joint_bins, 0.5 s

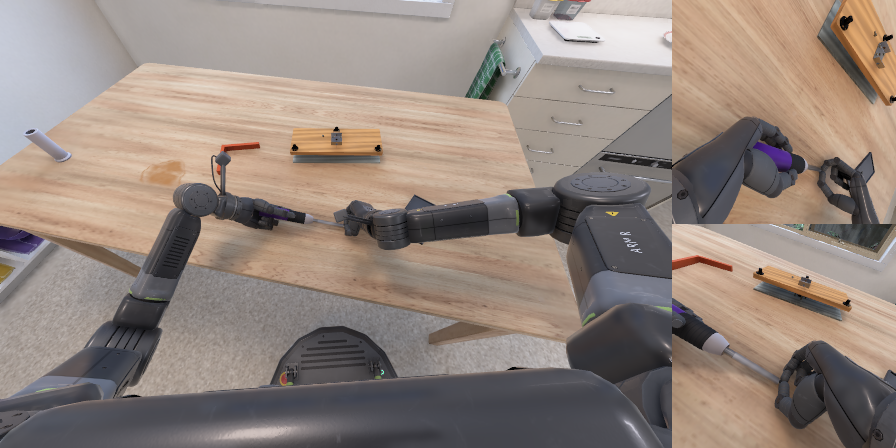R joints 78 39 -108 117 18 -59 117, 448 -56 -2, 5 37 -93, 100 -9 2, 0, tips 17 39 106, 20 52 108, 6 44 66, -10 41 58, -21 41 53. L joints 24 28 -18 102 67 -80 89, 461 98 50, -15 -95 -28, -55 -16 82, 23, tips 15 -26 124, 24 -63 125, 6 -64 125, -10 -43 56, -22 -42 51. Torso joints 244. Base. Head -3 53. Camera 107 -4 558, 53 -4 -85, -6 -100 1

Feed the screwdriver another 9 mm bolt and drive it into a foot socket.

128 128 128 129 128 127 128 0 128 128 128 128 128 128 128 128 128 128 128 128 128 128 128 128 128 128 127 129 129 125 20 128 128 128 127 128 128 128 128 128 128 128 128 128 128 128 128 128 128 128 128 128
